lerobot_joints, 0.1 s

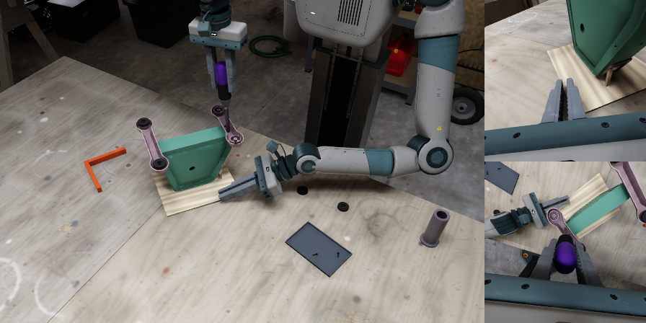R joints 99 37 -88 118 -78 90 -108, 500 -126 334, -3 6 -100, 16 -98 -6, 33. L joints 23 22 -58 100 -160 32 12, 583 -81 21, 56 -69 -46, -78 -63 0, 8. Torso joints 757. Base. Camera 1266 411 976, -61 -38 -70, -54 84 0
{"right_j1.pos": 98.6, "right_j2.pos": 36.8, "right_j3.pos": -88.1, "right_j4.pos": 117.8, "right_j5.pos": -78.3, "right_j6.pos": 89.8, "right_j7.pos": -107.9, "right_grip.pos": 26, "left_j1.pos": 22.7, "left_j2.pos": 21.8, "left_j3.pos": -57.7, "left_j4.pos": 100.3, "left_j5.pos": -160.1, "left_j6.pos": 32.1, "left_j7.pos": 12.0, "left_grip.pos": 6, "t1.pos": 757.3, "forward.pos": 0.0, "left.pos": 0.0, "turn_left.pos": 0.0}

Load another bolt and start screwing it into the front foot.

{"right_j1.pos": 99.9, "right_j2.pos": 34.8, "right_j3.pos": -88.8, "right_j4.pos": 117.5, "right_j5.pos": -78.2, "right_j6.pos": 91.7, "right_j7.pos": -106.2, "right_grip.pos": 18, "left_j1.pos": 23.3, "left_j2.pos": 21.2, "left_j3.pos": -59.0, "left_j4.pos": 98.1, "left_j5.pos": -159.5, "left_j6.pos": 34.9, "left_j7.pos": 11.7, "left_grip.pos": 7, "t1.pos": 755.2, "forward.pos": 0.1, "left.pos": 0.0, "turn_left.pos": 0.0}
